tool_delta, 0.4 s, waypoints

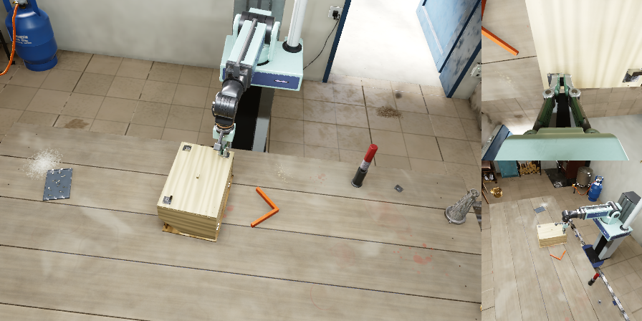R 26 1157 1045, 0 100 0, -98 0 19, 7. Base. Camera 1339, 6 75 65, 100 -8 0

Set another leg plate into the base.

R500500506500500500493 B500500500
